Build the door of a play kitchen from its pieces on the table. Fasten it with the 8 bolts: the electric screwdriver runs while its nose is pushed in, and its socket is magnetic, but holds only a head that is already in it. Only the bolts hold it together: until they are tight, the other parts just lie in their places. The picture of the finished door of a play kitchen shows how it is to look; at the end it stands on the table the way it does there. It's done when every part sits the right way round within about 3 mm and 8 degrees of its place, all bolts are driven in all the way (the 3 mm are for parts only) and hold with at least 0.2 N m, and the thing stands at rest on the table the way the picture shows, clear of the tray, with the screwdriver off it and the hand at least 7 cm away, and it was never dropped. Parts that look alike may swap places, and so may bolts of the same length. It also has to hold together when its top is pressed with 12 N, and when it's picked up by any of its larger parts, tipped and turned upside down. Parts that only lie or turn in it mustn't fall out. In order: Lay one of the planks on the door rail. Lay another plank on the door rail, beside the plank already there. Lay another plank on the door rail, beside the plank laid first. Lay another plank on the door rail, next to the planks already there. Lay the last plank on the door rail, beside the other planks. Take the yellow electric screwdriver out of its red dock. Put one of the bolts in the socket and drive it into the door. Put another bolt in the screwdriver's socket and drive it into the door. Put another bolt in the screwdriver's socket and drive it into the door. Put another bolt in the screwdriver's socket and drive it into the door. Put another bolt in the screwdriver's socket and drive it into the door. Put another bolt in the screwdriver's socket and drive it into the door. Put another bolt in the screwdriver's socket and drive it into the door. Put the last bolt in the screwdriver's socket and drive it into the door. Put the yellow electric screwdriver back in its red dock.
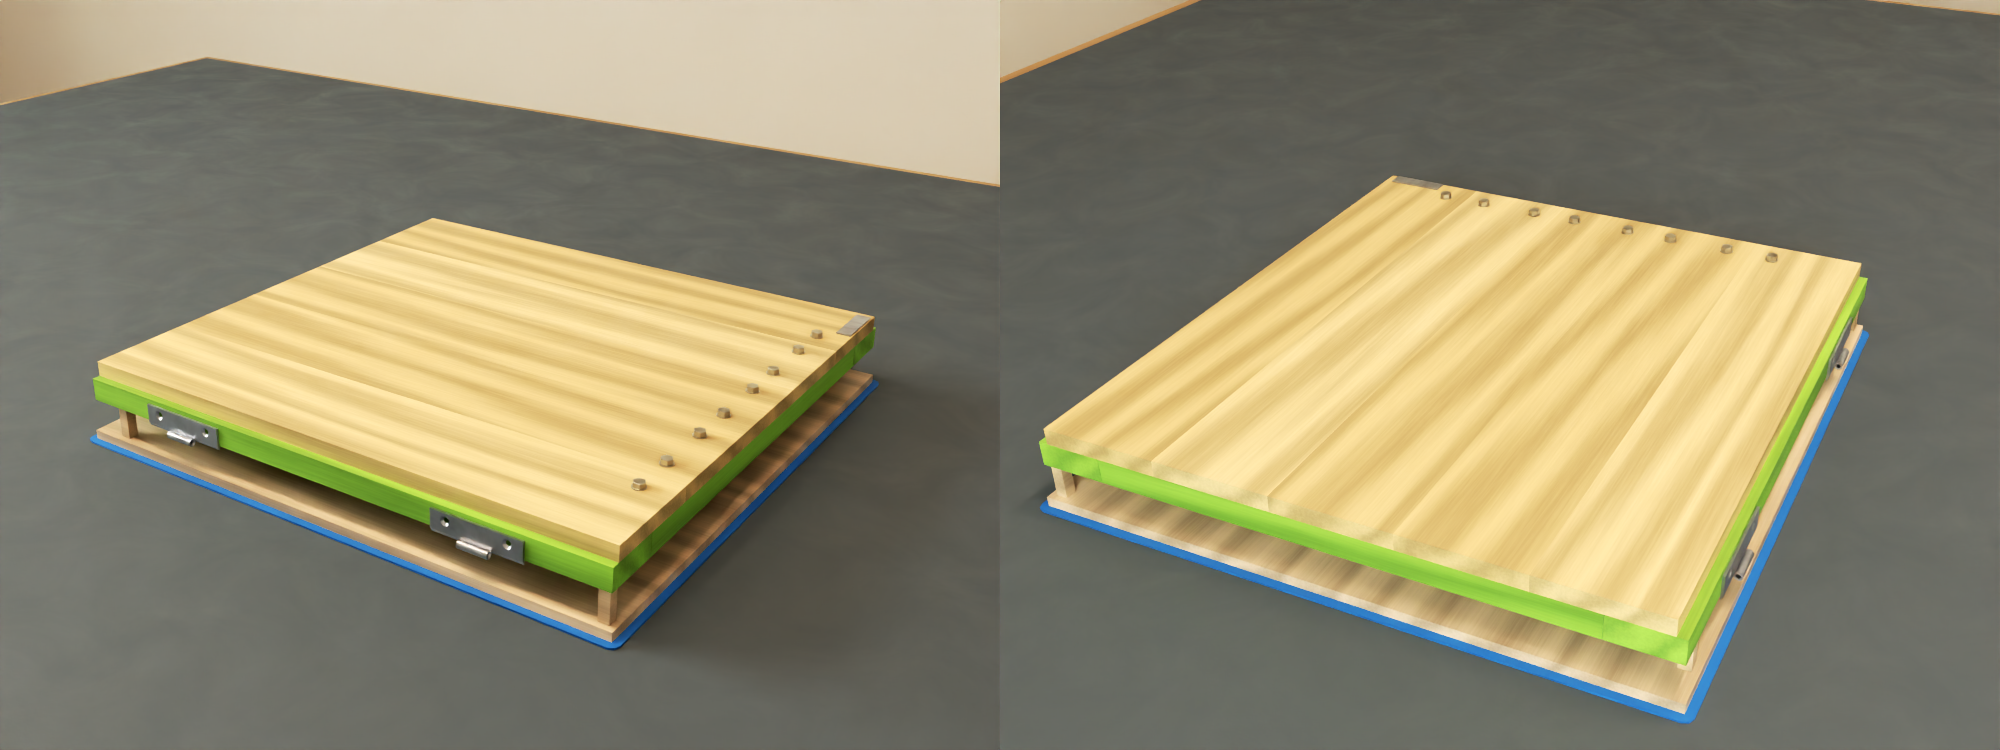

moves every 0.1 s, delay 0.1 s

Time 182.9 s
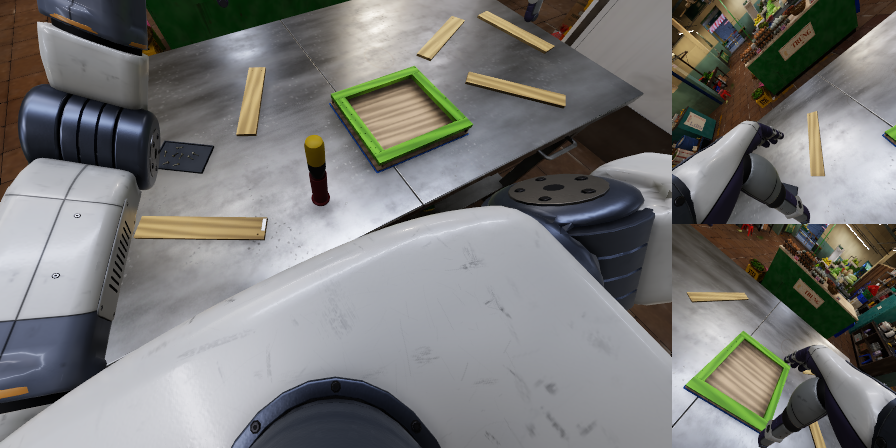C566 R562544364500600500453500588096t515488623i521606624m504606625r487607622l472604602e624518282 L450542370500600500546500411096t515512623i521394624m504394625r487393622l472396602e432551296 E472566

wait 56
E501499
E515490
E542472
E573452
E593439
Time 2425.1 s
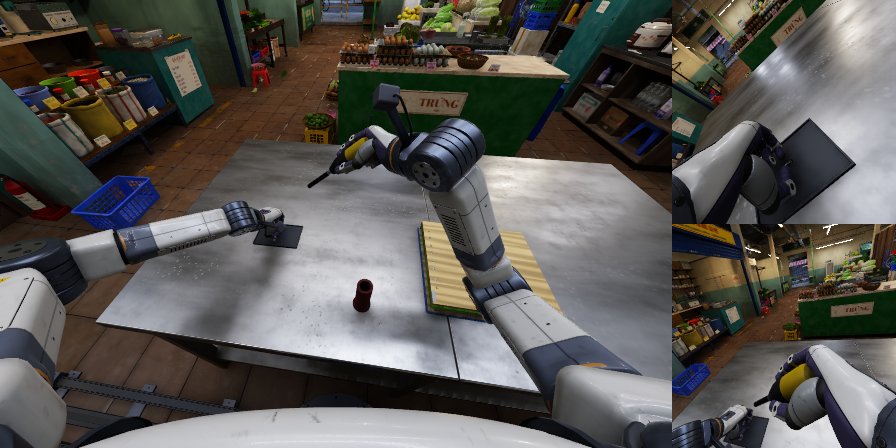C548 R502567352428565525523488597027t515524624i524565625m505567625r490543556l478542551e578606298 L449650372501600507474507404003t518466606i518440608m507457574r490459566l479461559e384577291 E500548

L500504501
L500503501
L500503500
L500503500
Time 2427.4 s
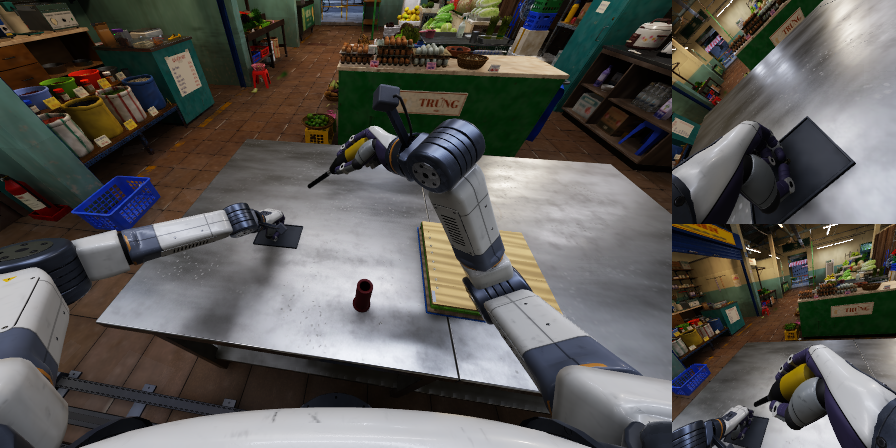C548 R502567352428565525523487597027t515524624i524565625m505567625r490543556l478542551e578606298 L449652373502600507473507404000t518463604i519443606m507457570r490459563l479461556e384578292 E500548

Lm500500497l501499498
Lt500499501i500501500m500500497r500500497l500499498
Lm500500497
Li500501500r500499498l500499498
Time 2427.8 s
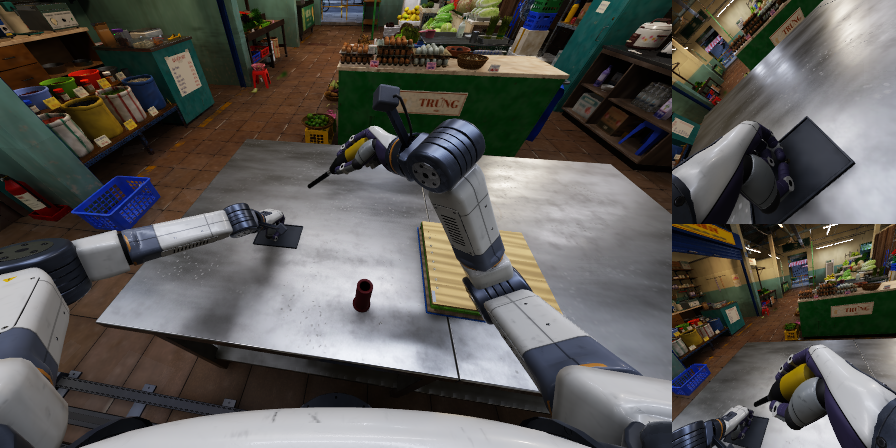C548 R502567352428565525523487597027t515524624i524565625m505567625r490543556l478542551e578606298 L449652373502600507473507404000t518461604i519444606m507457567r490459560l479460554e384578292 E500548

Lt500499500i500501500m500499498r500499498
Li500501500l500499499
Li500501500r500499499
Li500501500
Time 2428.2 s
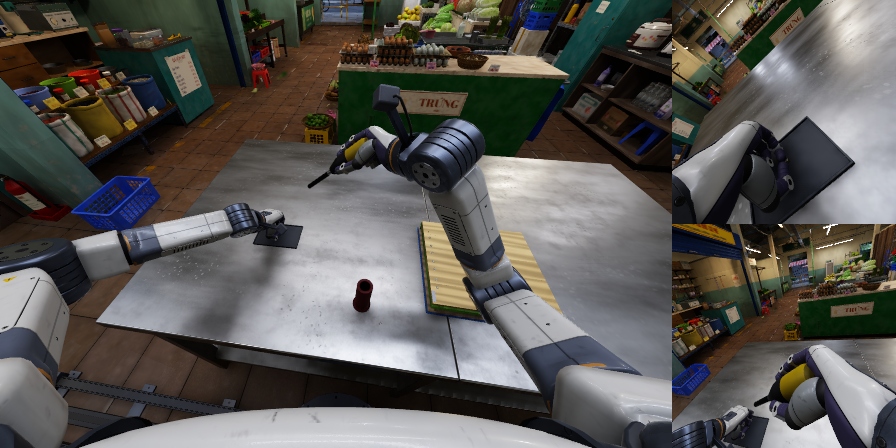C548 R502567352428565525523488597027t515524624i524565625m505567625r490543556l478542551e578606298 L449652373502600507473507404000t518460604i519445606m507456565r490458558l479459552e384578292 E500548

L499500500t500499501
L499498500
L499497500i500501500
L500496500t500499500i500502500
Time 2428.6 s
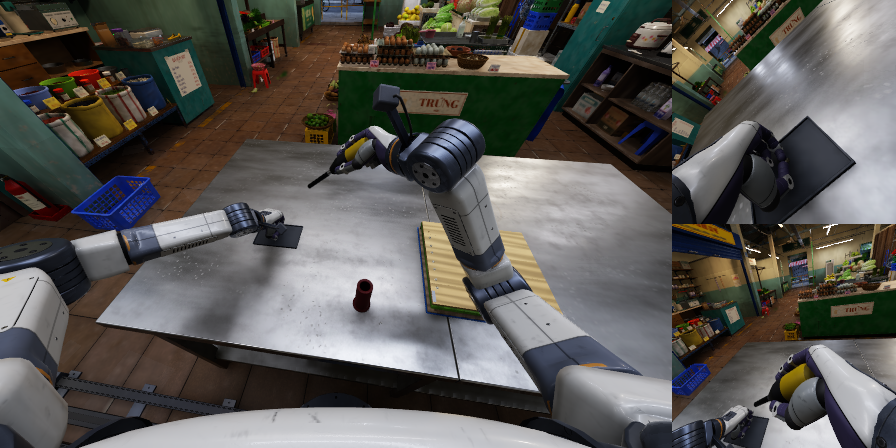C548 R502567352428565525523488597027t515524624i524565625m505567625r490543556l478542551e578606298 L449651373501600507473507404000t518460605i519445606m507456565r490458558l479459552e384578291 E500548

L500494500
L500491500t500498500
L500487500i500502500
L500484500
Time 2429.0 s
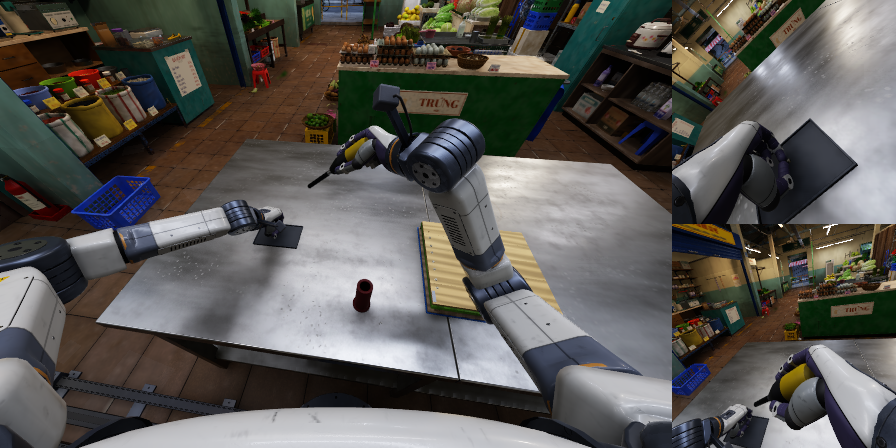C548 R502567352428565525523488597027t515524624i524565625m505567625r490543556l478542551e578606298 L449648373501600507473507404000t518459605i519446607m507456565r490458558l479459552e383577291 E500548

L500488500t500498499i500503499
Lt500497499
hold
hold
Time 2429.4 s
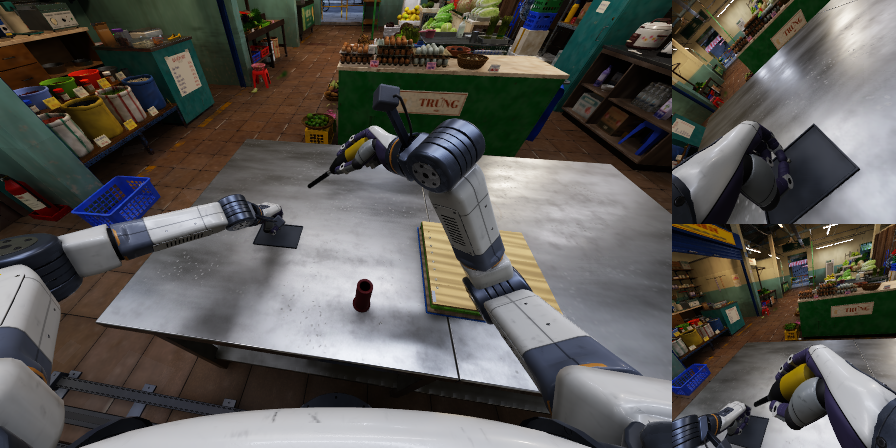C548 R502567352428565525523488597027t515524624i524565625m505567625r490543556l478542551e578606298 L449645373501600507473507404000t518459606i519446607m507456565r490458558l479459552e383575291 E500548

Li501503498
hold
hold
hold
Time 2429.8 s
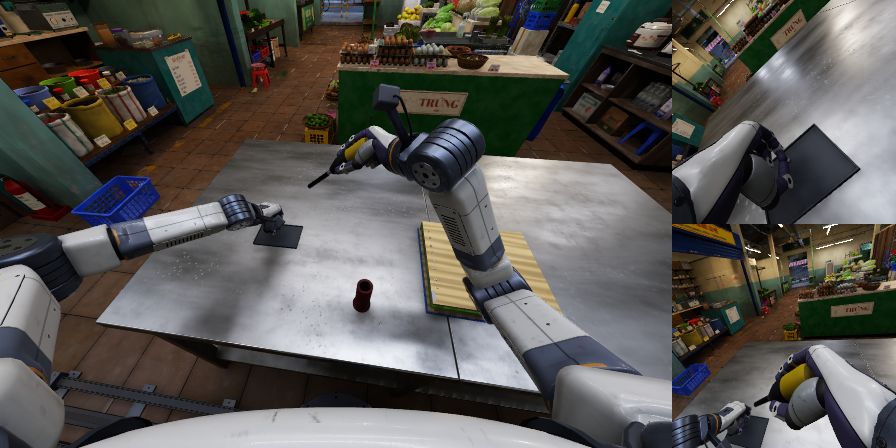C548 R502567352428565525523488597027t515524624i524565625m505567625r490543556l478542551e578606298 L449645373501600507473507404000t518459606i519446607m507456565r490458558l479459552e383575291 E500548

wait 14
Rt503530490
hold
hold
hold
hold
hold
hold
hold
Lt501498498
hold
hold
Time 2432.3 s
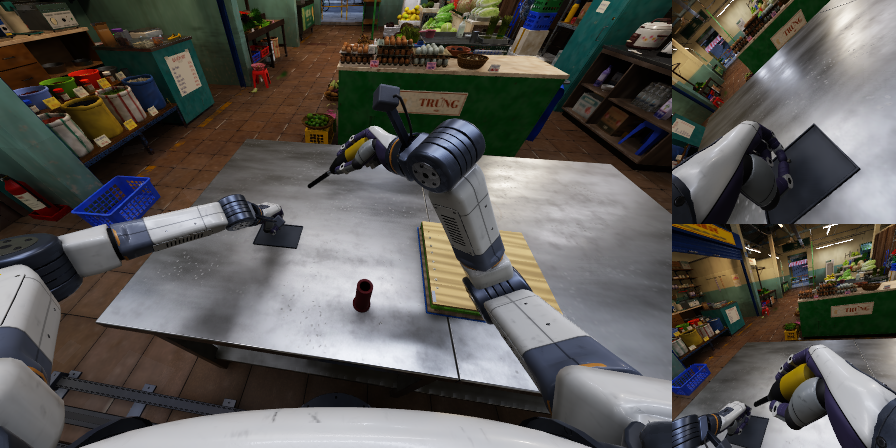C548 R502567352428565525523488597027t515524624i524565625m505567625r490543556l478542551e578606298 L449645373501600507473507404000t518459606i519446607m507456565r490458558l479459552e383575291 E500548

hold
Lt500497499
hold
hold
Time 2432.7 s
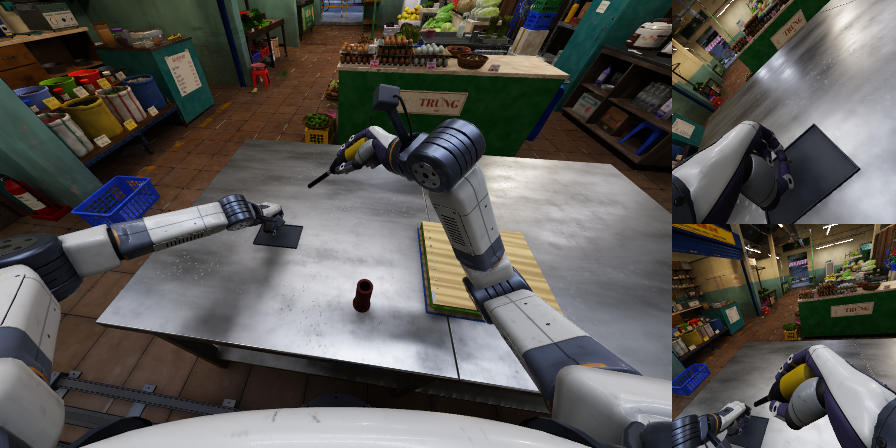C548 R502567352428565525523488597027t515524624i524565625m505567625r490543556l478542551e578606298 L449645373501600507473507404000t518459605i519446607m507456565r490458558l479459552e383575291 E500548

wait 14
L500499500
R500500500 L500491499
R499501500 L500481499
R497502500 L502473499498500496500
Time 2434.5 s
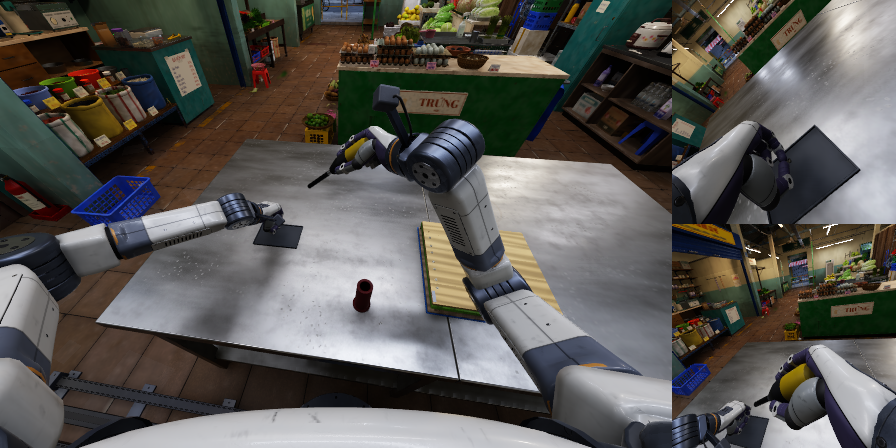C548 R502567352428565525523488597027t515524624i524565625m505567625r490543556l478542551e578606298 L449641372501600507473507404000t518459606i519446607m507456565r490458558l479459552e382574291 E500548

R496503500 L505471497496501490500
R496504501 L507474496494502486500
R496504502 L509476496494502484500e493489496
R495504502 L511479496494503484500
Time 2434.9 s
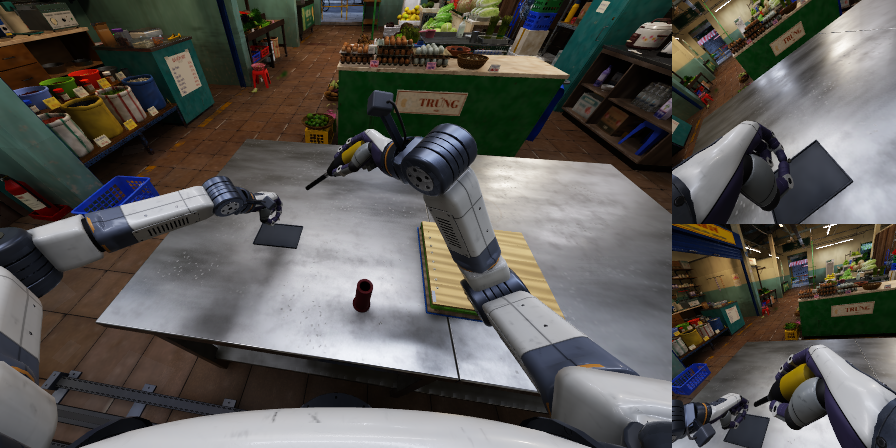C548 R500569353428565525523488597027t515524624i524565625m505567625r490543556l478542551e577607298 L453630371519598499472505404000t518459606i519446607m507456565r490458558l479459552e379569289 E500548

R495504502500501499500 L511481496494502483500
R494505502 L511481496493502483500
R494506501 L510483494493502483500
R494506502 L510482495494502483500
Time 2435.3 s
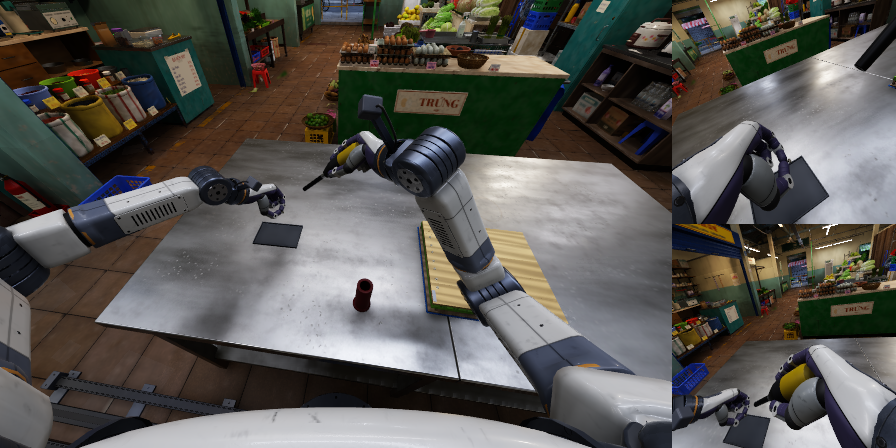C548 R498571354429566526523487596027t515524624i524565625m505567625r490543556l478542551e575607297 L458621369542590490470503405000t518459606i519446607m507456565r490458558l479459552e378568288 E500548

R495505501 L510482495494502483500
R495504501 L511481495493503483500
R495504501 L511482494493502483500t501498499
R495504502 L512482494493502483500
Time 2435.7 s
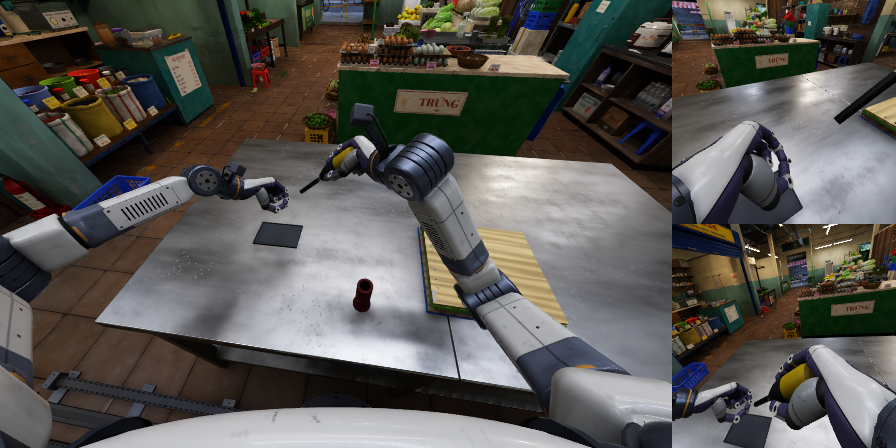C548 R495573354429566526523487596027t515524624i524565625m505567625r490543556l478542551e574609297 L464613366562576480468502405000t518459606i519446607m507456565r490458558l479459552e377571286 E500548

R496504502 L512483495493502484500
R497504501 L511485496494502486500e503507500
R497503500 L508488496495502488500
R498502500 L505492497497501493500
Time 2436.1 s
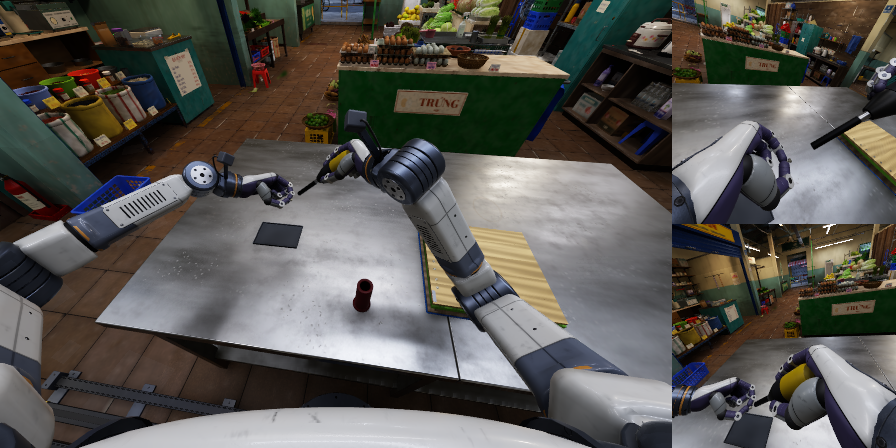C548 R494576355429566526523487596027t515524624i524565625m505567625r490543556l478542551e573610296 L468606364575560473465500406000t519459606i519446607m507456565r490458558l479459552e378576286 E500548

R498501500 L502497499499500497500
R499500500
L500500500
hold
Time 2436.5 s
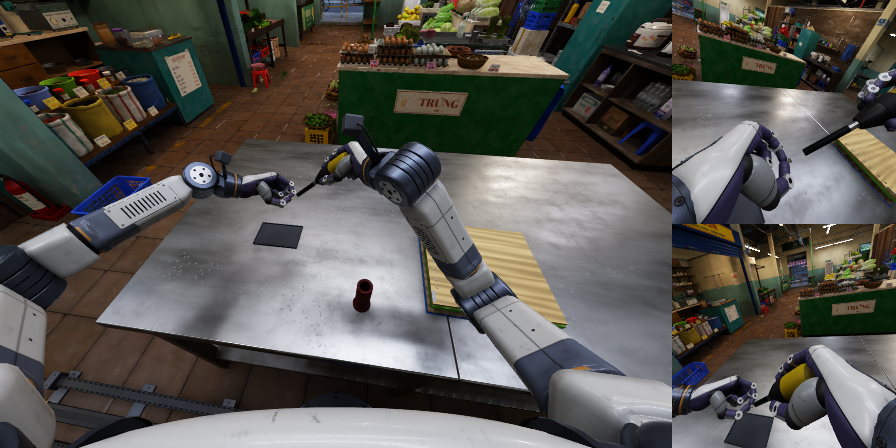C548 R493576355429566526523487596027t515524624i524565625m505567625r490543556l478542551e573610296 L469605364577558472465500406000t519459606i519446607m507456565r490458558l479459552e378576286 E500548

R500499499 Li500503498
hold
hold
hold
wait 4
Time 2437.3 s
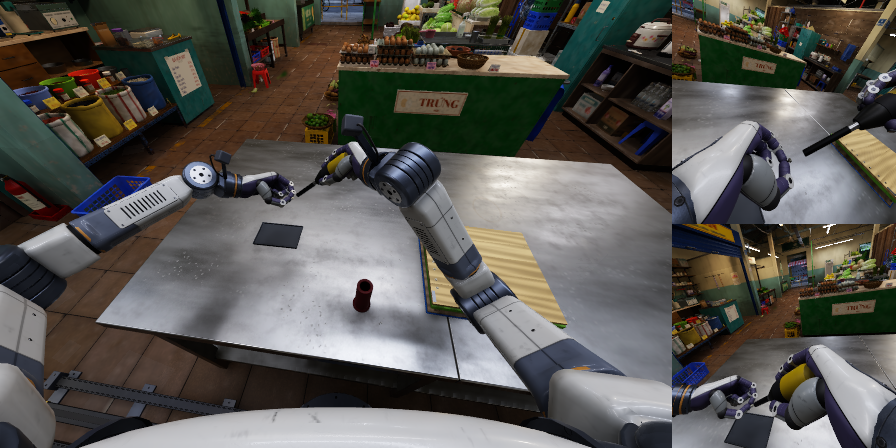C548 R493576355429566526523487596027t515524624i524565625m505567625r490543556l478542551e573610296 L469605364577558472465500406000t519459606i519446607m507456565r490458558l479459552e378576286 E500548

hold
Lt500498499
hold
hold
hold
hold
hold
hold
hold
hold
hold
hold
hold
hold
Lt499498499
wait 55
Li501504498
hold
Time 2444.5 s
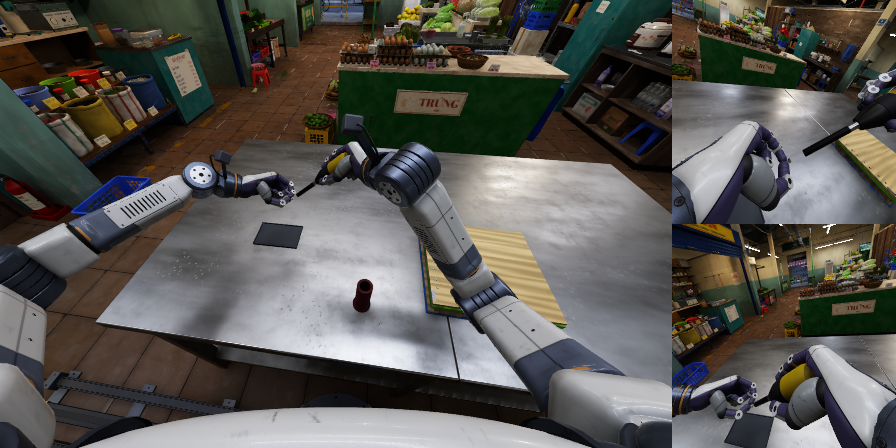C548 R493576355429566526523487596027t515524624i524565625m505567625r490543556l478542551e573610296 L469605364577558472465500406000t518459606i519446607m507456565r490458558l479459552e378576286 E500548

hold
hold
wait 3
R499500500
R497503501
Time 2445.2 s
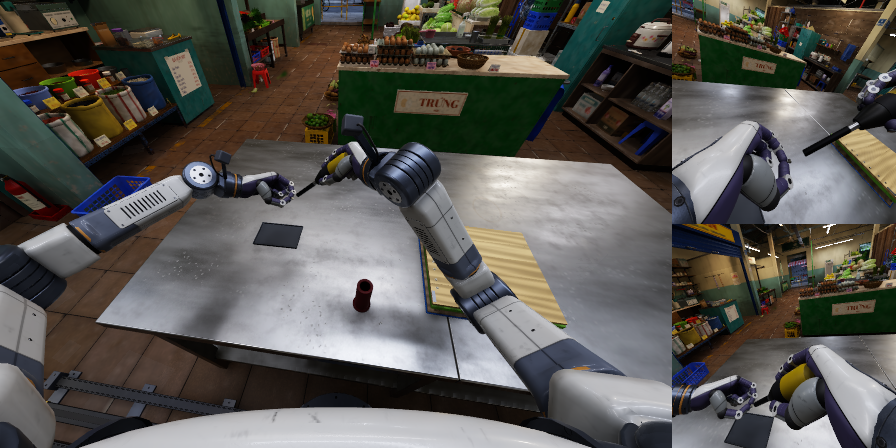C548 R493576355429566526523487596027t515524624i524565625m505567625r490543556l478542551e573610296 L469605364577558472465500406000t518460606i519447607m507456565r490458558l479459552e378576286 E500548

R494505502
R494505503
R495504502
hold
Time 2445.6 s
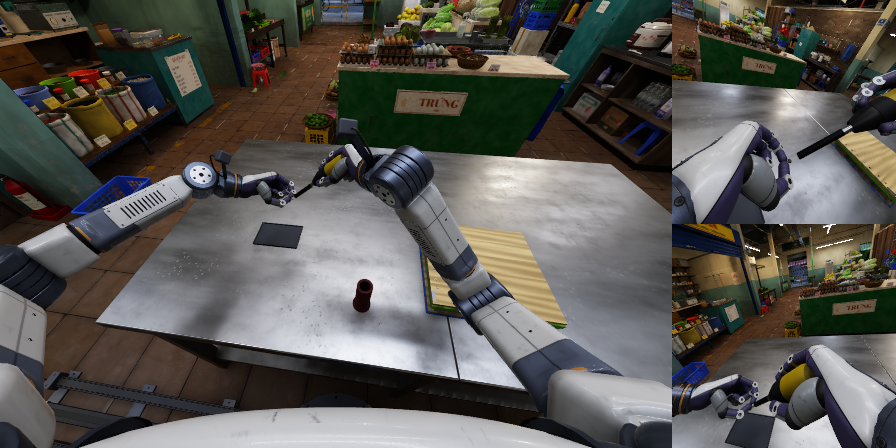C548 R491578356429566526523487596027t515524624i524565625m505567625r490543556l478542551e571611295 L469605364577558472465500406000t518460606i519447607m507456565r490458558l479459552e378576286 E500548

L500499500
hold
hold
hold
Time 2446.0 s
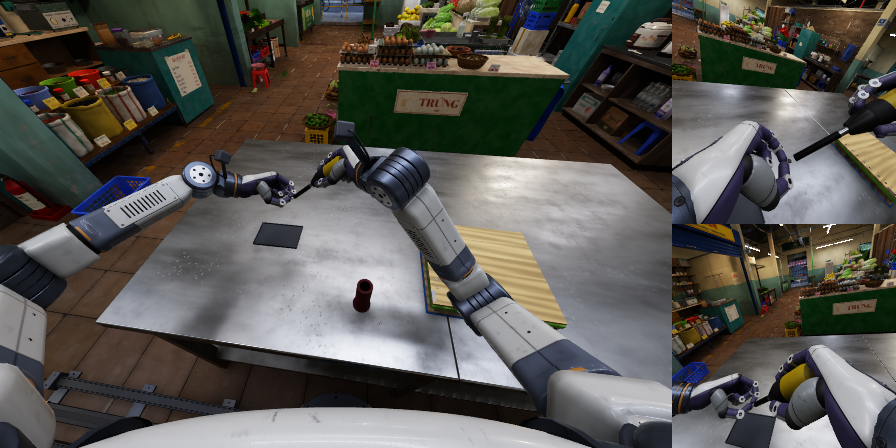C548 R490579356429566526523487596027t515524624i524565625m505567625r490543556l478542551e571611295 L469605364577558472465500406000t518460606i519447607m507456565r490458558l479459552e378576286 E500548

hold
hold
hold
hold
hold
hold
hold
hold
hold
hold
hold
hold
hold
hold
hold
hold
hold
hold
hold
hold
hold
Lt500498499
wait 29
Lt501498500
hold
hold
Lt500497499
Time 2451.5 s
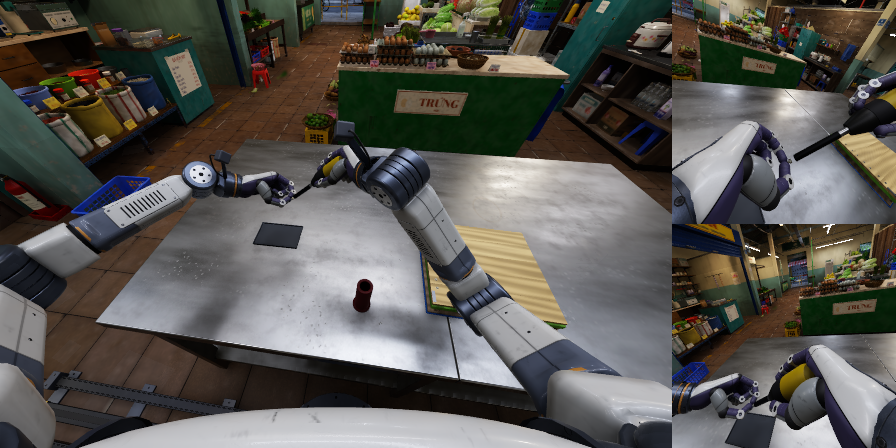C548 R490579356429566526523487596027t515524624i524565625m505567625r490543556l478542551e571611295 L469605364577558472465500406000t519460607i520448606m507456565r490458558l479459552e378576286 E500548

L500501499t500496498i500502500
hold
L500500500t500496498i500502499
hold
